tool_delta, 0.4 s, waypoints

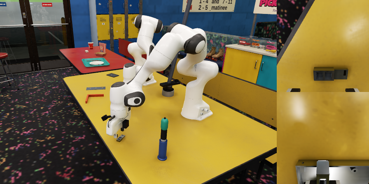R -58 676 1435, 0 100 1, -88 0 -48, 14. L -97 657 997, 0 100 0, 44 0 90, 60. Camera 711, 0 39 92, 100 -1 0

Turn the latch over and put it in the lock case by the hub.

R498501504500501500486 L500500500500500499500
